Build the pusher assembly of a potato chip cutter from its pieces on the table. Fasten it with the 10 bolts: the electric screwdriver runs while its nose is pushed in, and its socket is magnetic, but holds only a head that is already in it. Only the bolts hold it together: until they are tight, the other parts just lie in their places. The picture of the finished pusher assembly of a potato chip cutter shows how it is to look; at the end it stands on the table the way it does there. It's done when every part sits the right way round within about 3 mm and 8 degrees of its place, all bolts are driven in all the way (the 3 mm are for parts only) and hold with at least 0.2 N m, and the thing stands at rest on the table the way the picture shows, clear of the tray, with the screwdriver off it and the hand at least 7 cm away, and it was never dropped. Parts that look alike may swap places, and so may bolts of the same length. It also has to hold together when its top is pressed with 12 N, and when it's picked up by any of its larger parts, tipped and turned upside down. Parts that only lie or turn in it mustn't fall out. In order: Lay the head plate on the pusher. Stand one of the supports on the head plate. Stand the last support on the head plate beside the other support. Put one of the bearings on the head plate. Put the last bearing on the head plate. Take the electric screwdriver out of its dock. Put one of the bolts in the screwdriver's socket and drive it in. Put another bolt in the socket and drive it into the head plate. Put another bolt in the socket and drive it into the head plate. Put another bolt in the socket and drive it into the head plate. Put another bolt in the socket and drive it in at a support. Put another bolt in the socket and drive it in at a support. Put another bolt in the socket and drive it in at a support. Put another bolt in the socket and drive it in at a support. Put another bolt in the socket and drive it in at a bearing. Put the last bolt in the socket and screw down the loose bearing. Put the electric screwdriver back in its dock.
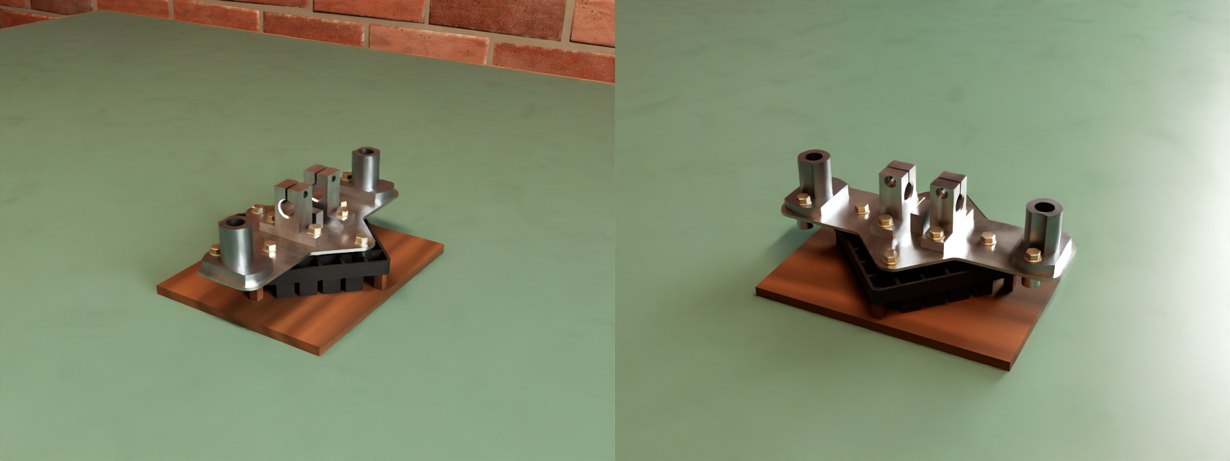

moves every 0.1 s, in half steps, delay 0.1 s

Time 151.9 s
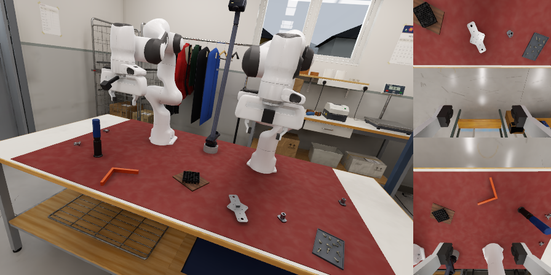C520 R421552460500600500405500532080e438480578 L554549401500600500595500468080e601482511

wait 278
R496502499500502500481 L501506502500502500460
R483508499501504502500 L499518504500508500460
R462516497499508502500 L500538508500516500460
R438528493497512503500 L501562516500528500460
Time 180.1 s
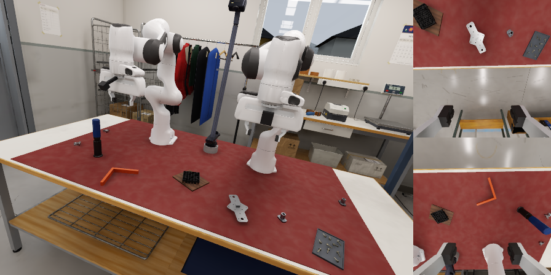C520 R420552460500600500406500533070e438480577 L554551401500600500594500466077e601482511

R417536495497518505500 L500586523500538500467
R404544499498520507500 L500600529500544500500
R395542506496522507500 L501608533500548500500
R394542514496520507500 L499608534498550501500
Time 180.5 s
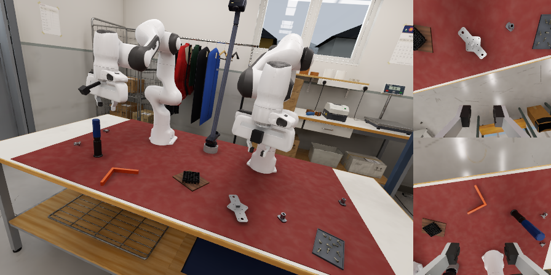C520 R401561459496600499411497546061e435481573 L554570407500600501580500439030e600482511

R392540523496520507500 L499610534498548501500
R396540528495520506500 L501608531500548500500
R397536534495520506500 L503606530500548500500
R399538540496520507500 L505604530500548500500
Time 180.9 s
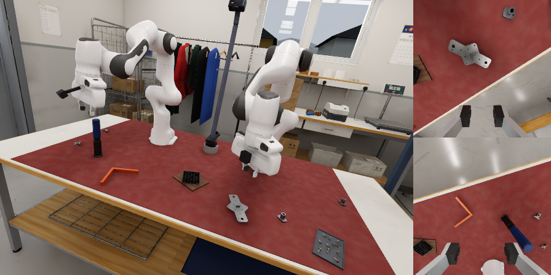C520 R378569464491600497419495559061e430482570 L554594414500600501552500415030e598483507

R403540547494518508500 L507600529500544500500
R408536556493518506500 L505590530501536502500
R413534565495518506500 L503576530499528502500
R417534572495518506500 L502562529498520501500
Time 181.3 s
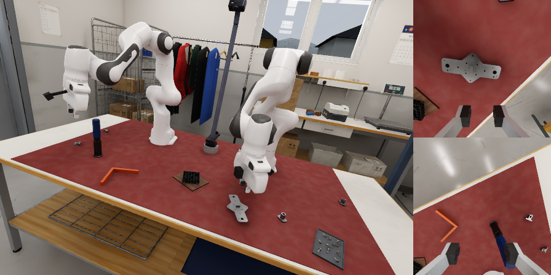C520 R357577474486599495428494570061e426482569 L555614420500600501524501403030e595487500

R424538576495518506500 L502550527500514500500
R430538581493518506500 L501538525500510500500
R437538585493518506500 L502530522500506500500
R444536592495520506500 L501522516500504500500
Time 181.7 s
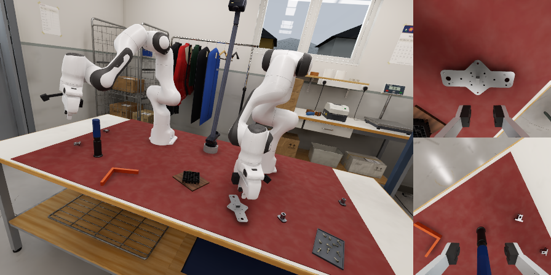C520 R341585490482598493439494579061e423483571 L555624426500600500513500401030e593489496

R450534594495518506500 L501514510
R458536598493518506500
R465540602493520506500
R472542604493520506500 L500500500
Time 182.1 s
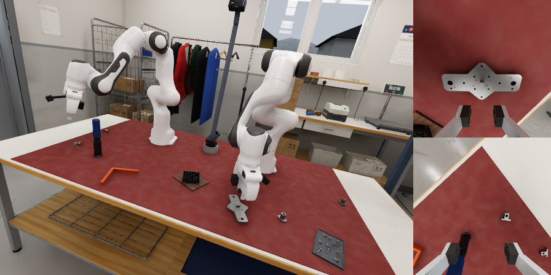C520 R331592511477597491450496587061e421482574 L555626427500600500512500401030e592490494

R478540602493518506500
R486538596493518504500
R492534579495516504500
R496524557497512503500
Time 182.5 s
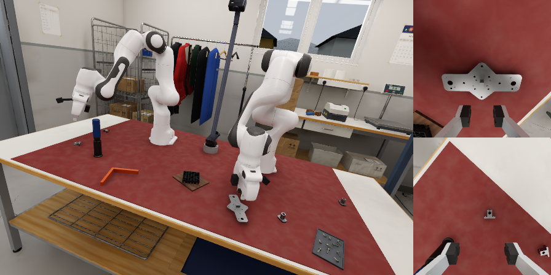C520 R327600529473596490461499592061e419482578 L555626427500600500512500401030e592490494

R498514536499508502500
R499506517
hold
hold
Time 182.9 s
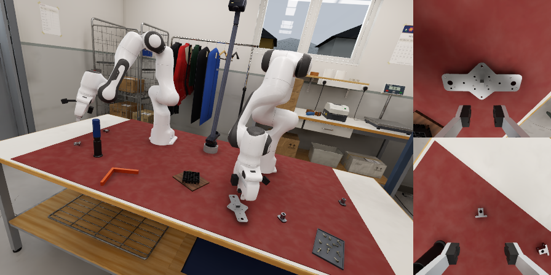C520 R326603538471595490467500594061e419482578 L555626427500600501512500401030e592490494

hold
hold
hold
R500500500
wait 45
L500504500500502500494
L500514500
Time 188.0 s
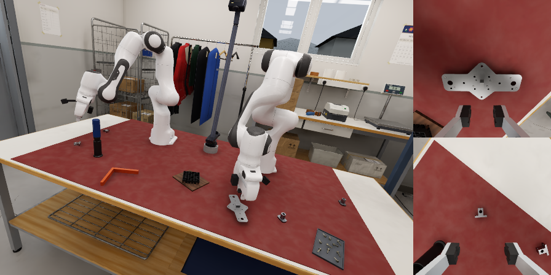C520 R326603538471595490467500594061e418482578 L555626427500600500512500401030e592490494

L499528502
L499544502
L499552502498500501500
L500548500
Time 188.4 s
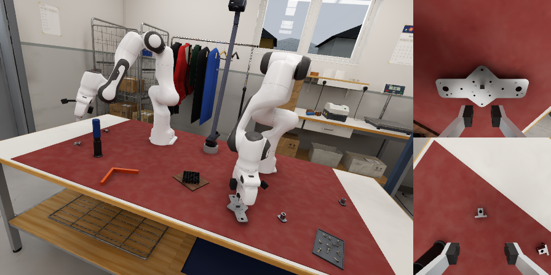C520 R326603538471595490467500594061e418482578 L555632428500600501511501401024e590493490

L500534500
L499522498
L500514500
L500508500
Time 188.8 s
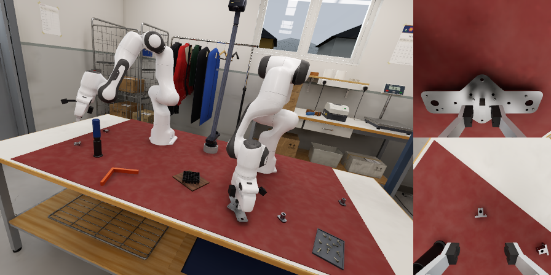C520 R326603538471595490467500594061e418482578 L555640428500600500511500401024e587497485

L500506500
hold
hold
hold
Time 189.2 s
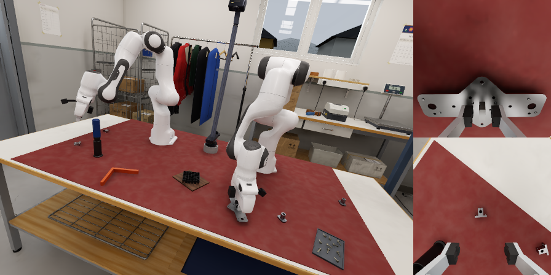C520 R326603538471595490467500594061e418482578 L555641428500600500511500401024e587498484

L500500500500500500476
hold
hold
hold
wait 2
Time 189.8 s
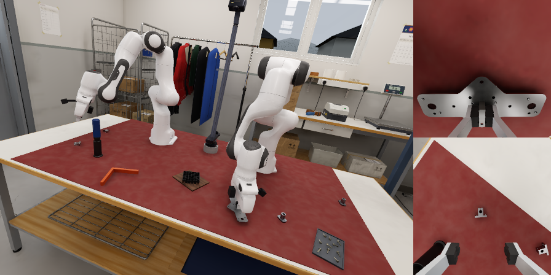C520 R326603538471595490467500594061e418482578 L555641428500600500511500401007e587498484

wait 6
L500498500
L500494500
L500484500
L500468500
L500458500
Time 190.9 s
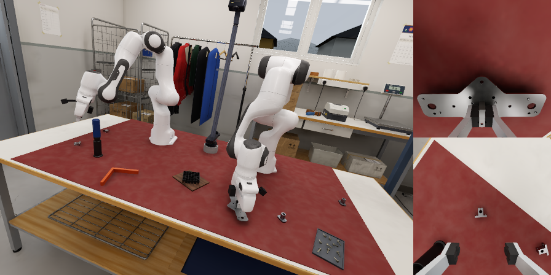C520 R326603538471595490467500594061e418482578 L555639428500600500511500401007e587497485

L502460499
L502472501
hold
L500496500
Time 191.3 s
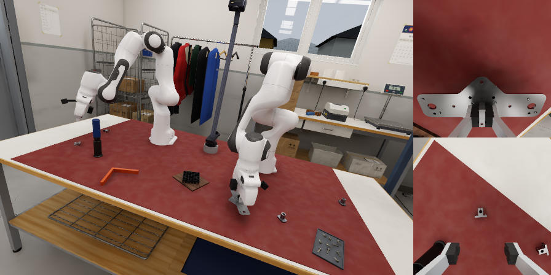C520 R326603538471595490467500594061e418482578 L555632428500600500511500401007e590493490

hold
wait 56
L498496501
L493488504500498500500
L486476510500494500500
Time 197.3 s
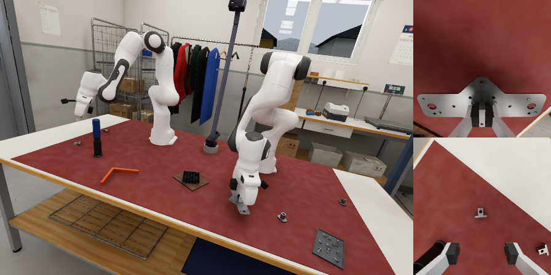C520 R326603538471595490467500594061e418482578 L555632428500600500512500401007e590493490

L473466522500488500500
L460462535500484500500
L443466548500478500500
L431476558500472500500
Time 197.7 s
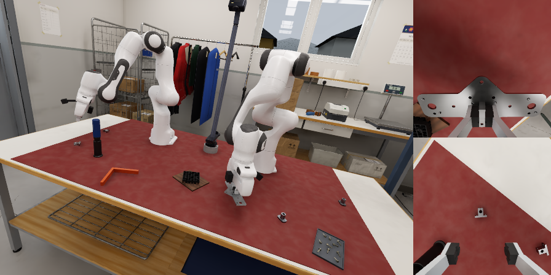C520 R326603538471595490467500594061e418482578 L548625433500600500522500402007e590489497

L424486566502470499500
L420494569502468499500
L417500572500468500500
L415502573500468500500
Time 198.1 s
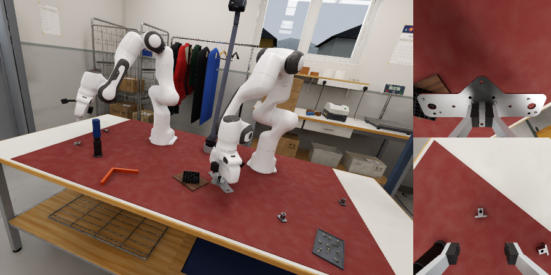C520 R326603538471595490467500594061e418482578 L534622445500600500542500409007e587487503

L417502572501468502500
L420500567501470502500
L432504560500476500500
L444508550500482500500
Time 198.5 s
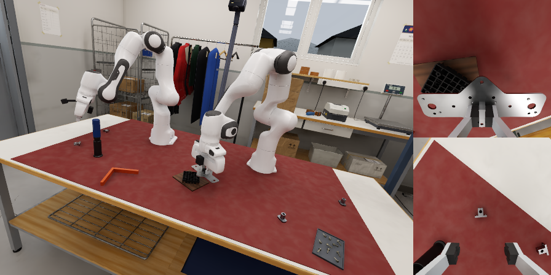C520 R326603538471595490467500594061e418482578 L516623460500600500563499422007e581488506

L459514539501488502500
L469520530501492502500
L474522524501494502500
L475522522500496500500
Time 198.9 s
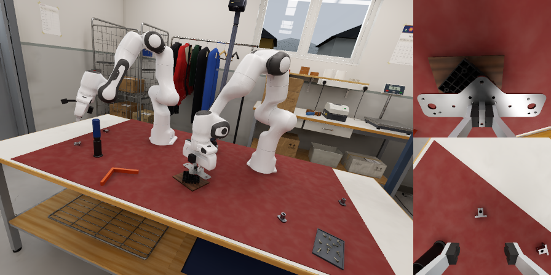C520 R326603538471595490467500594061e418482578 L506627469501600500571499430007e575491507

L478518519500498500500
L482516516500498500500
L487514512
L492510507500498500500
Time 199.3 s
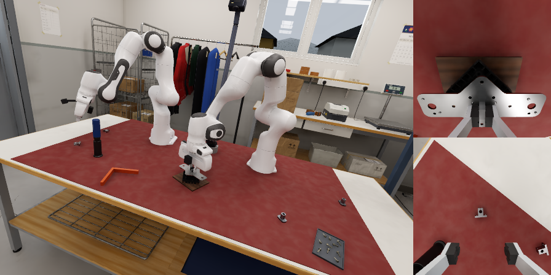C520 R326603538471595490467500594061e418482578 L501631473501600500572499431007e570494506

L496502501
hold
hold
L500500500
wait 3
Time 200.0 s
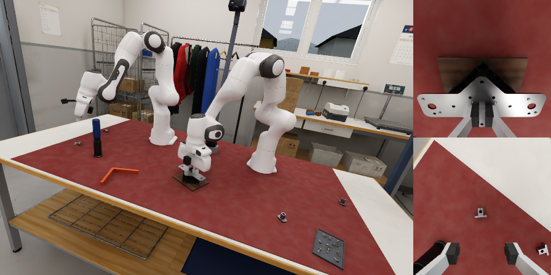C520 R326603538471595490467500594061e418482578 L501632474501600500573499432007e569495506

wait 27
L500500500
L500502500
L502506499501502502500
L501508498
L501510498
L500510500
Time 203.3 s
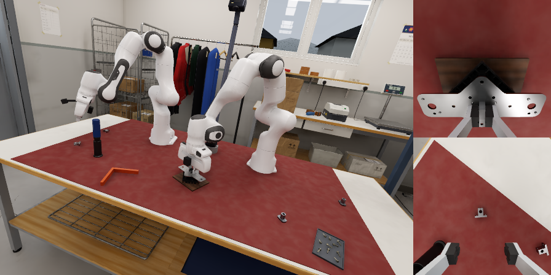C520 R326603538471595490467500594061e418482578 L501633473500600500572500431007e568495505

L500508500
L498506501
L500504500
hold
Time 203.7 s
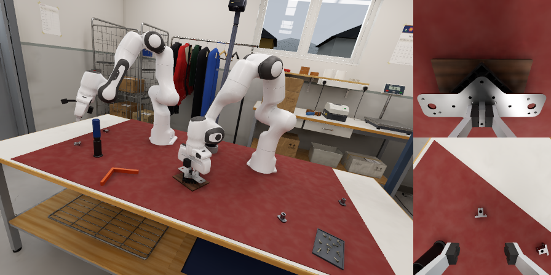C520 R326603538471595490467500594061e418482578 L501635473500600500572500431007e567496504

L500500500
hold
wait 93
R500502500
R498506501502500499500
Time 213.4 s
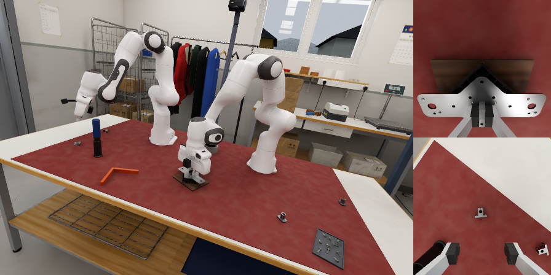C520 R326603538471595490467500594061e418482578 L501635474500600500572500431007e567497504

R497510503504498501500
R495516506506498500500
R493522506508498500500e479508492
R495532506510498499500
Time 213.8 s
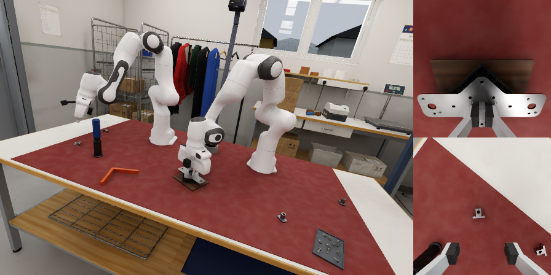C520 R326605539471595492466497594061e417483577 L501635473500600500572500431007e567497504

R496536507510498499500e465512496
R502542506510496499500e460514499
R502546508508496498500e456516507
R507550504503496497500e453518510
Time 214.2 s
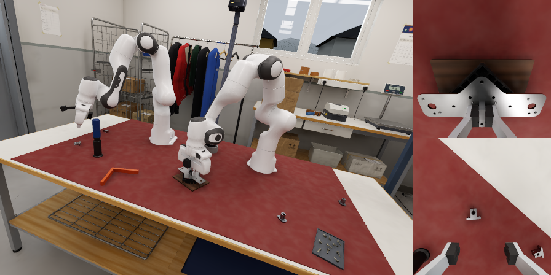C520 R325613540471596500465490593061e410485575 L501635474500600500572500431007e567497504

R509548504501496498500e451520518
R513544500497496497500e452520527
R512538499495496497500e454522534
R512532497491496498500e458522542
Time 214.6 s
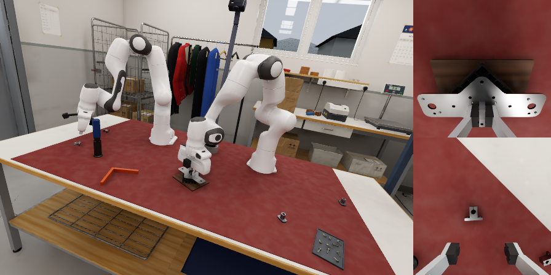C520 R327624541473596501462489592061e400490578 L501635474500600500572500431007e567497504

R508524493489496499500e463520544
R507516494487498500500e469520544
R502508493488498501500e475516543
R501504496488498503500e483514541
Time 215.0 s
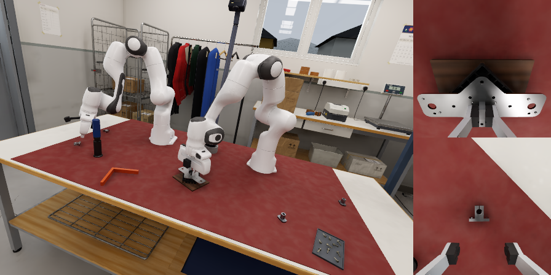C520 R329628539473596494460495591061e392494587 L501635474500600500572500431007e567497504

R499502496490500503500e487512533
R498498499492500500500
R499498498e494506516
R500500500498500501500
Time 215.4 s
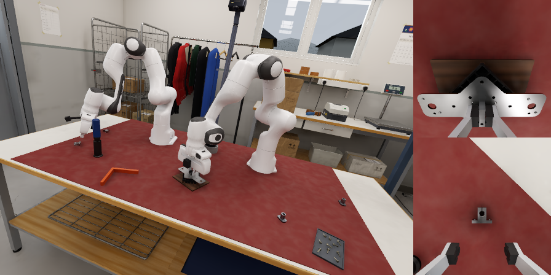C520 R329628539472595488459500591061e389496593 L501635474500600500572500431007e567497504

hold
hold
hold
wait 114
R499502498500500500494 L500500500502500499514
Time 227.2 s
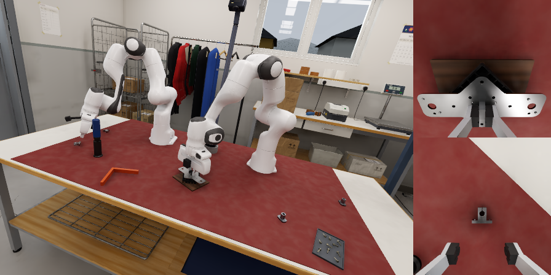C520 R329628539472595487459500591061e389496594 L501635474500600500572500431007e567497504

R498512499 L500500500502500499511
R495524497 L500500500500500500500
R493538498
R493544496
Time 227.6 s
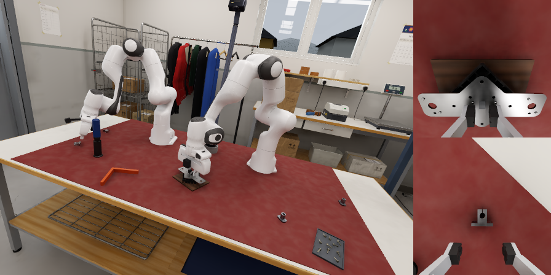C520 R328631538472595487460500591055e387498594 L501635473500600501572500431018e567497504

R491542496
R489534497 L500498500
R493526496 L500494500
R493520498 L500486500
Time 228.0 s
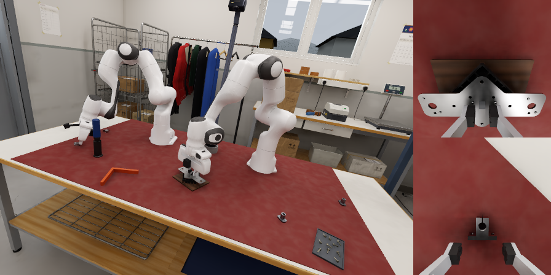C520 R326640537472595487459500591055e379505595 L501635474500600500572500431018e567497504

R496512499 L500472500
R498508499 L502460499
L507450490
L520450477
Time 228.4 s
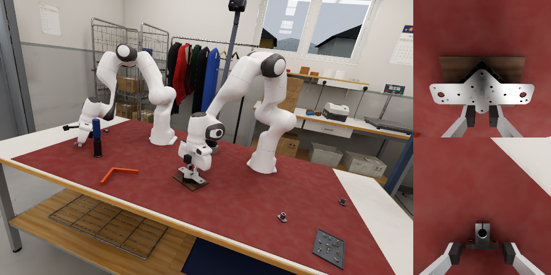C520 R325643537472595487459500591055e377508595 L501629473500600500572500431018e570494506

R500500500 L540454457
R500500500500502500460 L554462442
R500500500500502500460 L565470431
R500500500500500500460 L568478426
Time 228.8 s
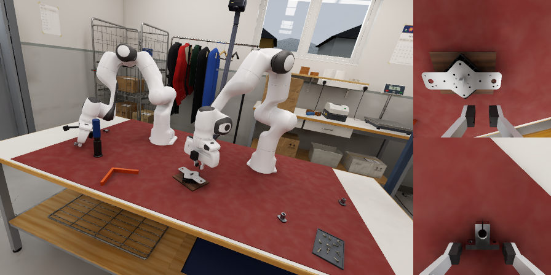C520 R325643537472595487460500592055e377508595 L508620465500600500572500431018e579488508

R500500500500500500460 L569482417
R500500500500500500490 L569482415
R500500500500500500490 L569482415
R500500500500500500490 L568482418
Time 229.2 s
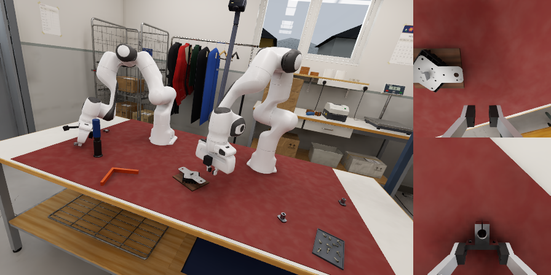C520 R325643537472595487460500592041e377508595 L525615447500600501572501431018e586486507

L570482419
L571482421
R500498500 L574482424
R500492500 L574482426
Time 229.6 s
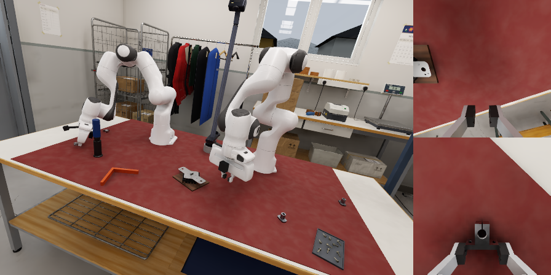C520 R325643537472595487460500592041e377508595 L538612432499600501572501431018e590486504

R500478500 L571482431
R498464501 L562486440
R493448498 L545490455
R486436496e542460500 L527494471
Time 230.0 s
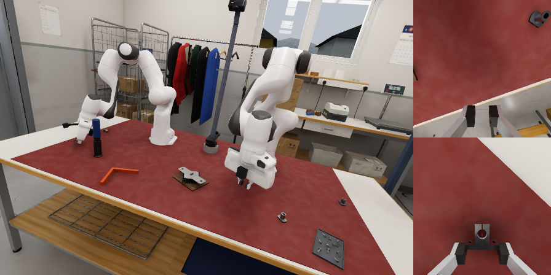C520 R325637537472595487460500592041e380505594 L554608416499600501572501431018e594486501

R477430492 L511496486
R469430488
R466430483
R464430483 L500500500
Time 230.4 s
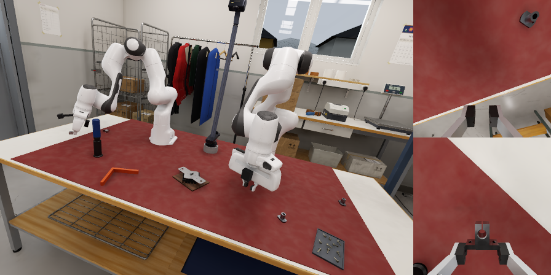C520 R320623535472595487460500592041e388497595 L557607414500600501572501431018e595487500

R466432483e529480508
R470438484
R475452486
R483468491
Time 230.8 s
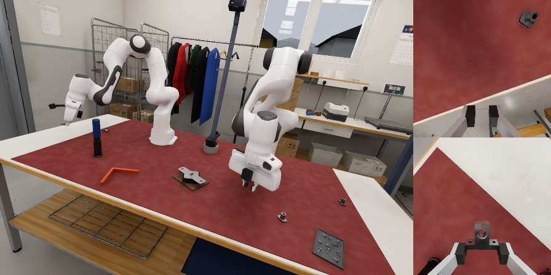C520 R313609531472595487460500592041e394493596 L557607414500600501572501431018e595487500

R491484496
R498494499
hold
hold
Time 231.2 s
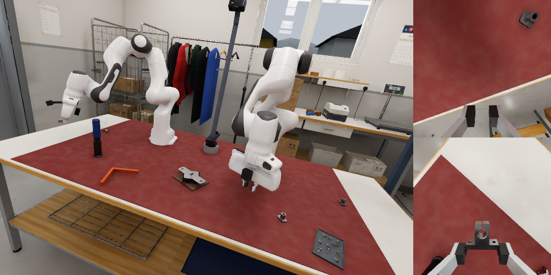C520 R312606530471595487460500592041e396492596 L557607414500600501572501431018e595487500

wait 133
R500502500
R502506499
R506510498500498500500e500498485
R507514496e503496474
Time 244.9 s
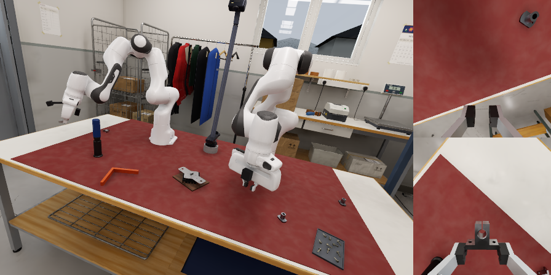C520 R312607530472595487460500592041e396492596 L557607414500600501572501431018e595487500

R508516498e503496466
R508518498e504496463
R506514498e508494458
R504510501e512494457
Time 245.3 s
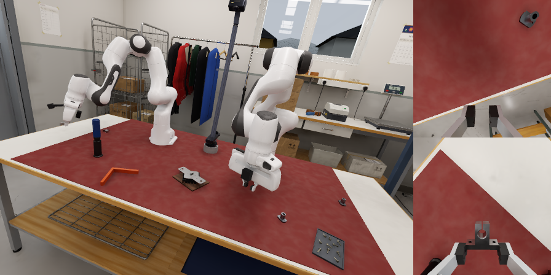C520 R313611530472595487459501591041e396491590 L557607414500600501572501431018e595487500

R501500502e517492458
R497492503e522490460
R494486502e523490464
R492482502e525490470
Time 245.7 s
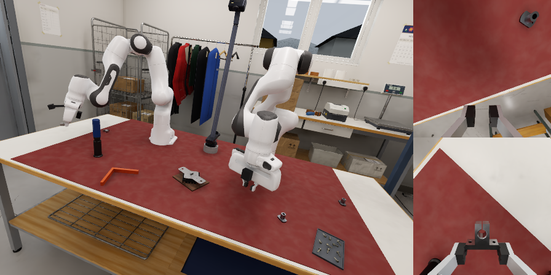C520 R313611530472595487459501591041e399490581 L557607414500600501572501431018e595487500

R492480502e522492477
R492480502
R494486502502502501500e513496488
R496492501
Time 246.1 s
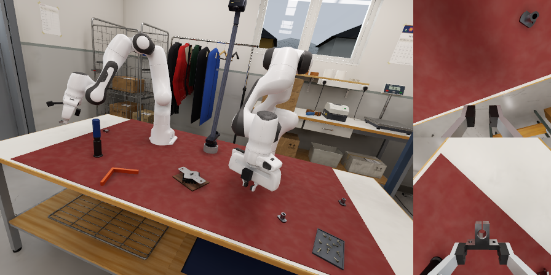C520 R311607531471595487459500591041e403488577 L557607414500600501572501431018e595487500

R502498499500500500500
hold
R500500500
hold
